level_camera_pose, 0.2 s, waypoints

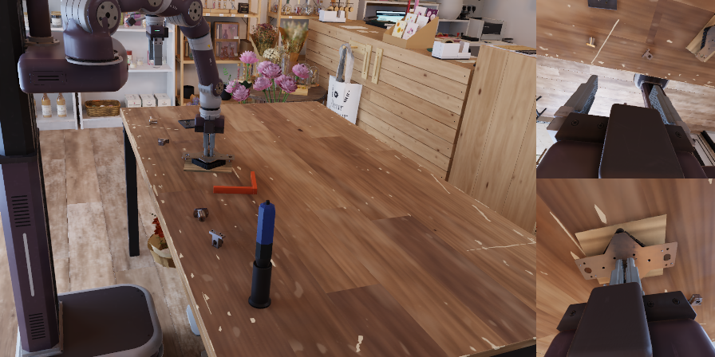R -155 615 1589, -1 100 0, -100 -1 -6, 7. L -385 373 1855, 0 100 -1, 37 -1 -93, 94. Base. Camera 1426, 3 40 91, 100 -7 0
R461654647499600500400499494007 L404593714500600499537499407094 B500500500

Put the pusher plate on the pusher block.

R461654647499600500400499494018 L404593714499600500537500407094
